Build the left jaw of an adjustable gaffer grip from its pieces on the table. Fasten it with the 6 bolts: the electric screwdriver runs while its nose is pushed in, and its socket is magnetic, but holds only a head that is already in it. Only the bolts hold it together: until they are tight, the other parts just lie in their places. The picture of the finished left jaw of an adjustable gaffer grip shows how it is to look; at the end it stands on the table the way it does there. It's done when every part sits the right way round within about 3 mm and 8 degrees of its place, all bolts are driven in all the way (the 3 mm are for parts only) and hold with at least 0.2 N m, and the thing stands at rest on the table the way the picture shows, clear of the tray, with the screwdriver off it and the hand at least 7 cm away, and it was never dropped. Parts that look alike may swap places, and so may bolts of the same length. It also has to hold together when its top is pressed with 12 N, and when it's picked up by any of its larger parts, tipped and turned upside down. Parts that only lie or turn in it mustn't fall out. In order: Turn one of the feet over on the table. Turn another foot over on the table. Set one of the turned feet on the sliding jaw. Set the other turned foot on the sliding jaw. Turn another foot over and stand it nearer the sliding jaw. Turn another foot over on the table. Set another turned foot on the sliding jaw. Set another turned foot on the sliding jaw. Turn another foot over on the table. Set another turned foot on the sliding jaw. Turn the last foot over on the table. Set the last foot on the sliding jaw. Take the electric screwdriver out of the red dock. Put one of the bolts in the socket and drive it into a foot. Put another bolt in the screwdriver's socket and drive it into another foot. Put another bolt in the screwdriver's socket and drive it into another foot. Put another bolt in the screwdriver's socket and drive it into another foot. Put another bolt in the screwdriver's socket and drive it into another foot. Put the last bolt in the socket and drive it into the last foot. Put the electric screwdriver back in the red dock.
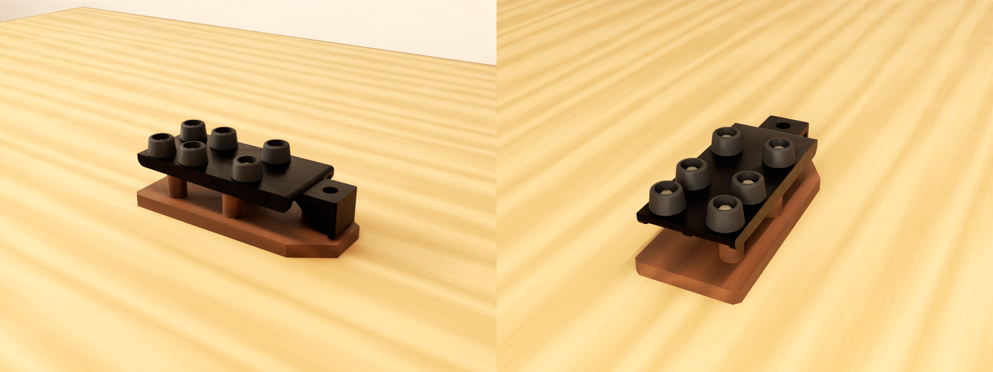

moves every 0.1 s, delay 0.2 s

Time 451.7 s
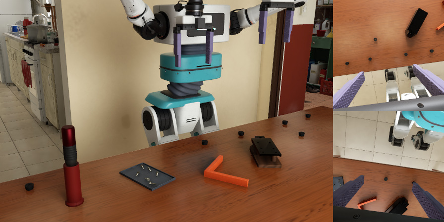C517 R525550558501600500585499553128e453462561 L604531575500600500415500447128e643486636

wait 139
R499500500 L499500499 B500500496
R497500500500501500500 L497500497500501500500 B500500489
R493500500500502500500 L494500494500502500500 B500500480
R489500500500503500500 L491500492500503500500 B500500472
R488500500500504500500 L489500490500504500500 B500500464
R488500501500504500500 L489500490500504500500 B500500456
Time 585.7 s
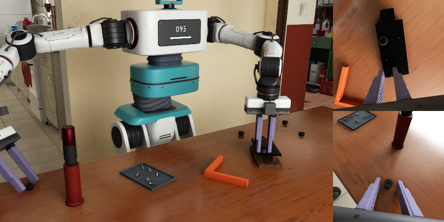C517 R404619459561576479468500405044e378529536 L577609495500600499600500493022e595533568

L500500500500500500508
R500500501500500500500
R500500500
hold
R500500500500500500494
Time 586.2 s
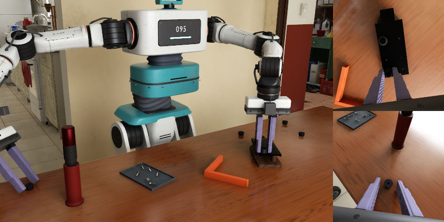C517 R404619459561577479468499405038e378529536 L577609495500600499600500493029e595533568

hold
R500500500500500500494
hold
R500500500500500500494
hold
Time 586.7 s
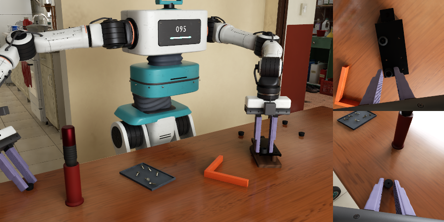C517 R404619459561577479468499405026e378529536 L577609495500600499600500493030e595533568

R500500500500500500494
hold
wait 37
R500496500 L500496500
R500488500 L500488501
R507481504500498500500 L504482508499503500514
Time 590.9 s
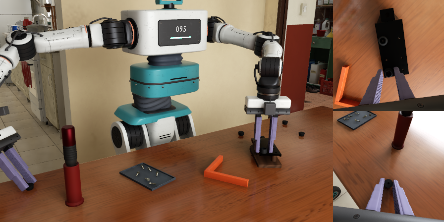C517 R404619459561577479468499405022e378529536 L577609495500600499600500493030e595533568

R517477510500496501500 L510482519497507501500
R528480517501494503500 L516488531494510501500
R538489523501491504500e496492514 L520496539492513502500
R543497525501489504500 L522501542492514502500
R544499524501489505500 L522503543493515503500
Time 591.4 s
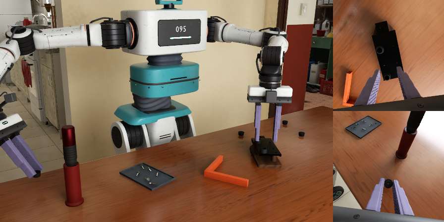C517 R413610464559579484475499403022e375525544 L582601505499600492598499481044e611530584

R544500523502488508500 L522504543493515503500
R545498521501487510500e503494488 L522503543493514504500
R545498519501486512500 L522504543494514504500
R544498517500485513500 L521504542494515505500
R545499515499485515500 L521505542494515505500
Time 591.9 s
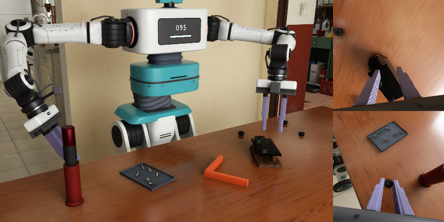C517 R438609476549587498498499400022e376520539 L595603529490597478589499455044e626531617

R545498513498485516500e519507459 L522504543493515505500
R545498513497485516500 L522504543494515506500
R544497512496485516500 L522504543494515506500
R544498514495487516500 L523503543494515506500
R544500516494489517500 L523504544495515506500
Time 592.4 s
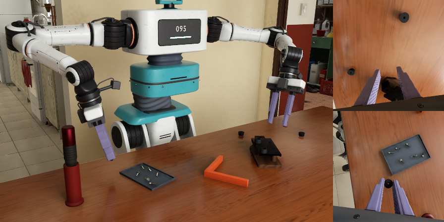C517 R463608484520598505527500404022e389523516 L607605552473592472573500432044e625530648

R542501518492491517500 L523504544495515507500
R541502519492493518500 L522504543495515507500
R539504523492496518500 L522504544496516507500
R538505525491498518500e593510473 L523504544496516508500
R537505527490499518500 L522504542497515508500
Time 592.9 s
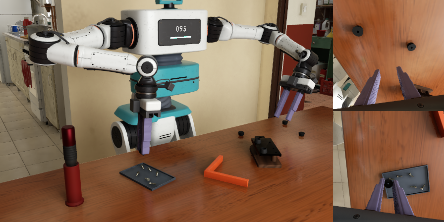C517 R486608494486599494544500410022e426530489 L620607576454585472551500414044e621528662

R537504527491499518500e602500499 L519504539497514506500
R535507526491499518500e600490512 L514506530498511505500e503504492
R532510523491500517500e592488524 L508509516500506503500
R525515518493500513500e572493529 L503509505
R516517511496499508500e545502524 L500506502
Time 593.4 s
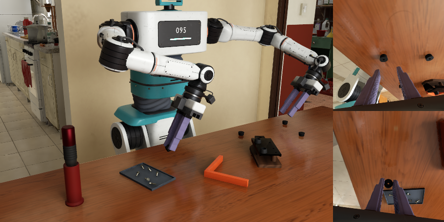C517 R505612508453585477545500411022e480529491 L630609596439576480530499405044e622531659

R509515506498499504500 L500501500
R504513503
R501507501500500500514
R500503501500500500512
hold
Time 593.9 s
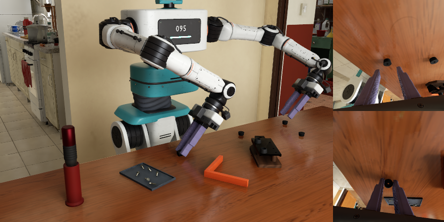C517 R512619512443577471545500411022e493532499 L630612597438576481529500404044e622530658

hold
hold
hold
hold
hold
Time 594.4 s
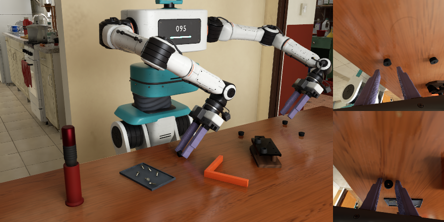C517 R512620512443577471545500411035e493532499 L630612597438577481529500404044e622530658

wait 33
R500500500503500494500
R500500500507500487500
R499501499511500480500
R500500499514500474500
R500499500515501472500
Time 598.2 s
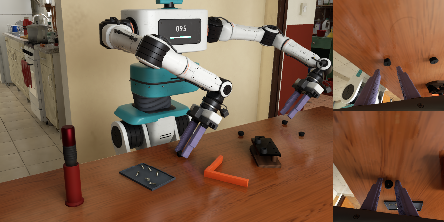C517 R512620512454586477545500411034e482528492 L630612597438576481529500404044e622530658

R500499501515501471500
R501499501515500471500
R500499500515500471500
R500499500515500471500
R500499501516500471500
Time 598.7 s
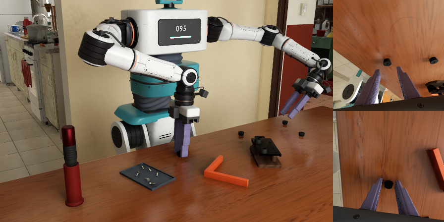C517 R512619513506600503545500411034e436528487 L630612597438576481529500404044e622530658

R500499500515500472500
R500499500513500474500
R500499499511500477500
R501499498509501482500
R501499498505501489500
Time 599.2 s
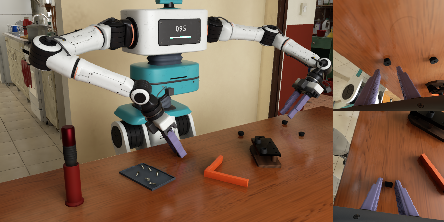C517 R512618513554580528546500411034e407532499 L630612597438576481529500404044e622530658

R501499499502500495500
R500500500
hold
hold
hold
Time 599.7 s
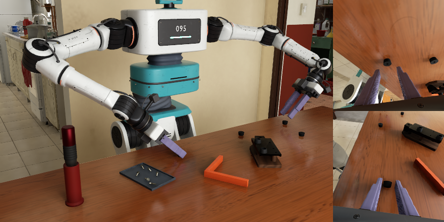C517 R512618512565569532545500410034e404534502 L630612597438577481529500404044e622530658

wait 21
R500501501
R500503502500500500494
R500503502
hold
hold
R500500500500500500494
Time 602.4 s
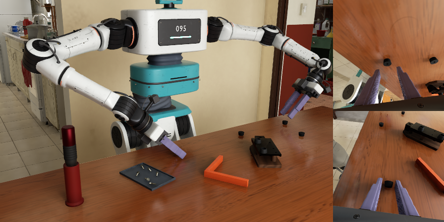C517 R512619513565569532545500411033e404534502 L630612597438577481529500404044e622530658

hold
R500500500500500500494
hold
R500500500500500500494
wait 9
R500499500499500501500
R500496501497500505500
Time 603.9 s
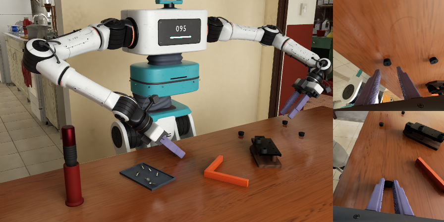C517 R512619513564569532545500411022e404534502 L630612597438577481529500404044e622530658

R500495501495499510500
R500497501492499517500e520488484
R500500500489500522500
R499501499487500526500
R499501499485500529500
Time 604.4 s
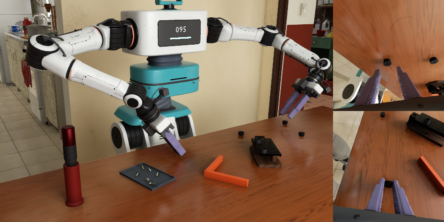C517 R512618513546586523546500411022e412529495 L630612597438577481529500404044e622531659

R500501498484501530500
R500501498484501530500
R499501499485500530500
R498501500485500530500
R498500500485500528500
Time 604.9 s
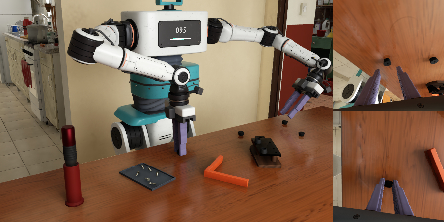C517 R512619512492600497545500411022e453525485 L630612597438577481529500404044e622531659

R499500501487500525500
R500502501491500518500
R500504500495499509514
R499504500498499503512
hold
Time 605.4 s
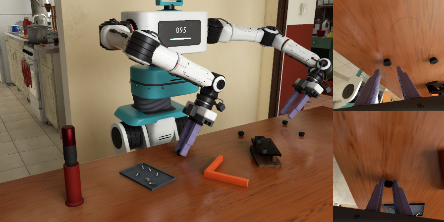C517 R511619512455586478545501411022e484527493 L630612597438577481529500404044e622531659

R500501500
hold
hold
hold
hold
hold
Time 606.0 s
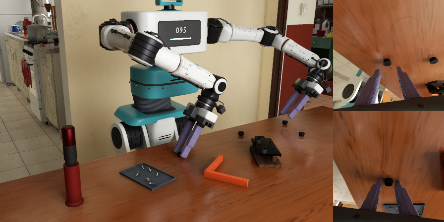C517 R511620513455586477546500411034e484528493 L630612597438577481529500404044e622531659

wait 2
R500500500500500500510
R500500500503500494500
R500500500507500486500
R500500500511500478500
R501500500514500473500
R501499501513500476500
R501500501510500482500
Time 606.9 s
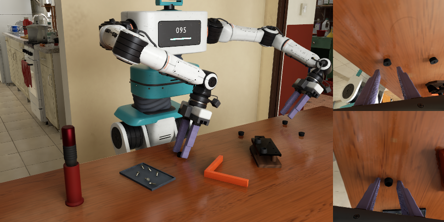C517 R511620513478597488546500411044e461525486 L630612597438576481529500404044e622531659

R501500500506500490500
hold
hold
hold
hold
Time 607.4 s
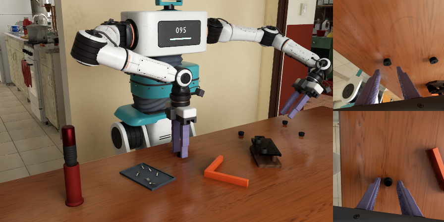C517 R511620513501600501546500411044e446526485 L630612597438576481529500404044e622531659

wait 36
L500501500
L500505500
L500509500500501500500
L500512500
L500512501
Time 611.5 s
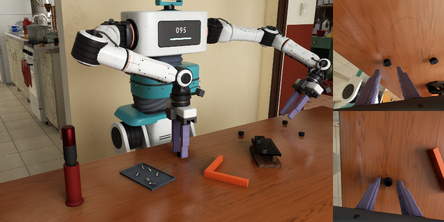C517 R511620513500600501546500411044e446526485 L630613597438577481529500404044e622532658

L500511501
L500510500
L500506500
hold
hold
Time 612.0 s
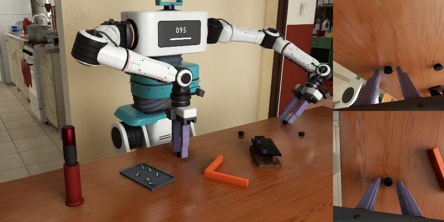C517 R511620513500600501546500411044e446526485 L630619597438576482528500404044e623534656

L500500500500500500494
hold
hold
hold
L500500500500500500494
hold
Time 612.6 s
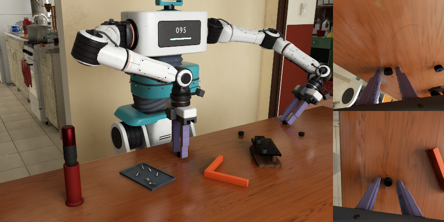C517 R511620513500600501546500411044e446526485 L630619597438576482528500404038e623534656

L500500500500500500494
hold
L500500500500500500494
hold
L500500500500500500494
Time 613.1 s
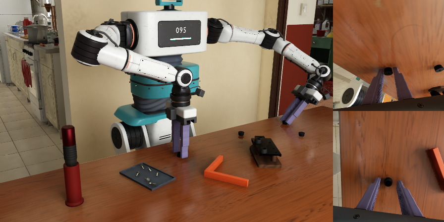C517 R511620513500600501546500411044e446526485 L630619597438576482528500404023e623534656

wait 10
L500500500500500499500
L501497500502500494500
L501494500504500488500
L500496501507500479500
L500499501509500472500
L500500500509500468500
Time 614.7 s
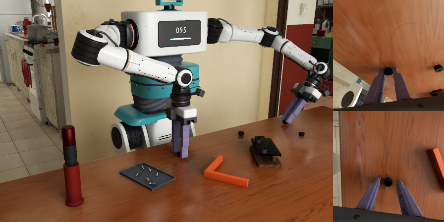C517 R511620513500600501546500411044e446526485 L631618597449585486528501404022e621529662

L500500500509500468500
L501500500510500468500
L501500500511500467500
L501501500510500467500
L502500499510500468500
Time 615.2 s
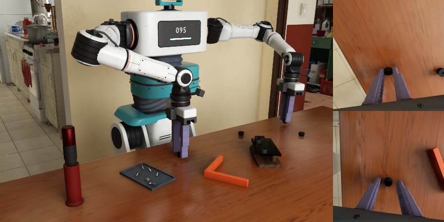C517 R511620513500600501546500411044e446526485 L631618597507600503528501404022e619528666

L503499499509500470500
L502499499507500473500e510525458
Re500499500 L501502499505500482500
L501503499503500491514e501511483
L500504501501500497512
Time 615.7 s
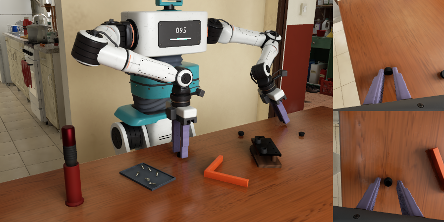C517 R511620513500600501546500411044e446526485 L631618597558580517528500404022e624539647

hold
hold
L500500500
hold
hold
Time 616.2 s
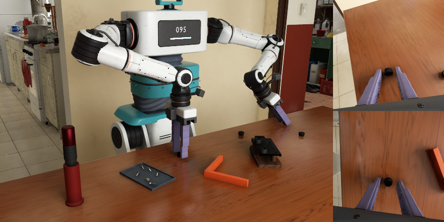C517 R511620513500600501546500411044e446526485 L631619597562577518528500404034e624540646

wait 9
L500500500500500501500
L500500500498500508500
L500500500496500516500
L500500501493500523500
L499501500491500529500
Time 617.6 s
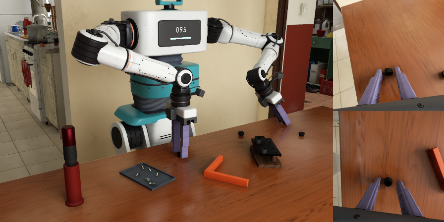C517 R511620513500600501546500411044e446526485 L631619597552584516528501404034e624536651

L499500499490500531500
L500499499490499532500
L500498499490499532500
L499499499490500532500
L498499500490500531500
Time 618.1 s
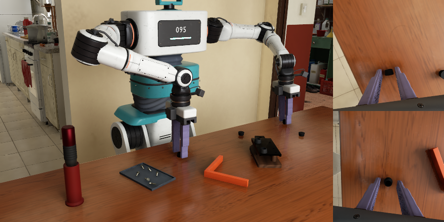C517 R511620513500600501546500411044e446526485 L631619597497600500529501404034e619526667

L498499500490500531500
L499498500490500531500
L500499499490500530500
L500499499492500524500
L500499499494500516500
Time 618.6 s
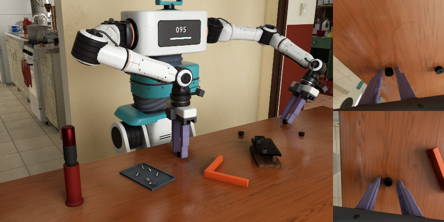C517 R511620513500600501546500411044e446526485 L631618597442580483529500404034e622533658

L500499500497500508500
hold
hold
hold
hold
hold
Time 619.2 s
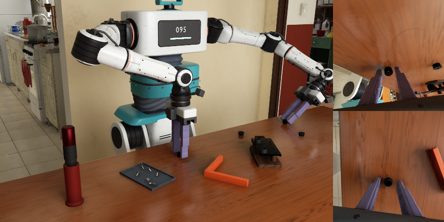C517 R511620513500600501546500411044e446526485 L631618597431569479529500404034e623537652

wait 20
L499502499
L499504499501500500494
hold
L500501500
hold
hold
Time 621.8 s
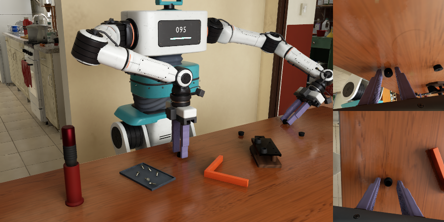C517 R511620513500600501546500411044e446526485 L631619597431569480529501404034e623538651

L500500500500500499494
hold
L500500500500500500494
hold
L500500500500500500494
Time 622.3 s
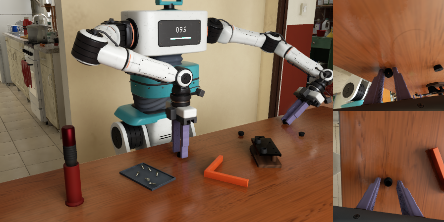C517 R511620513500600501546500411044e446526485 L631619597431570480529500404023e623538652

hold
L500500500
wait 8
L500497500501500496500
L500494500503500489500
L500496501506500480500
L500499501509500473500
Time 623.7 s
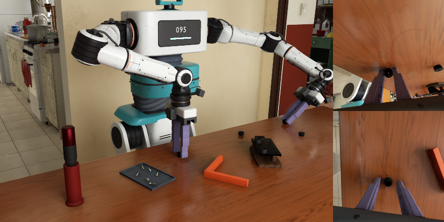C517 R511620513500600501546500411044e446526485 L631618597435573481529500404022e623534656

L501501500510500470500
L501501500509500469500
L501500500509500469500
L500500500510500469500
L501501500510500468500
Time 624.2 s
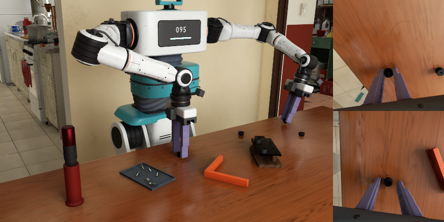C517 R511620513500600501546500411044e446526485 L631618597482598495529501404022e618526667

L502501500510500468500
L502500500509500471500e512515471
L502499500508500475500
L503500499505500482500
L500505500503500491514
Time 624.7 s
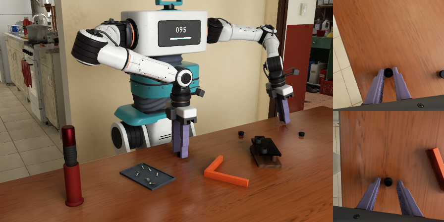C517 R511620513500600501546500411044e446526485 L631618597538592512529501404022e623532656

L500505500501500497512
hold
hold
hold
hold
